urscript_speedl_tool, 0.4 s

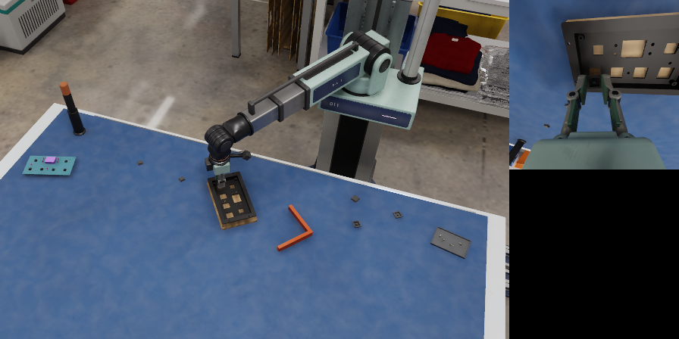R -101 1332 1131, -3 99 11, 29 12 -95, 24. Base. Camera 1390, 1 75 66, 100 -1 0

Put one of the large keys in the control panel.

speedl(in_tool([0.003, 0.002, 0.026, 0.00, -0.02, -0.02]), a=5)
rq_move(213)
set_base([0.000, 0.000, 0.000])
